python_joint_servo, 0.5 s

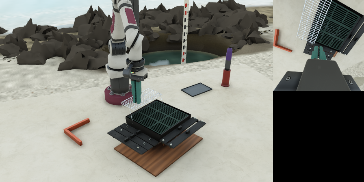R joints 4 21 99 -19 71 -159, 392 -22 201, -1 1 -100, 70 72 0, 5. Camera 1349 -300 773, -85 24 -47, 29 96 -3
arm.servo_j([0.063, 0.371, 1.726, -0.332, 1.235, -2.779])
arm.gripper.move(0.005)

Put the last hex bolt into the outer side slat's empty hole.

arm.servo_j([0.256, 0.548, 1.634, -0.309, 1.125, -2.826])
arm.gripper.move(0.004)
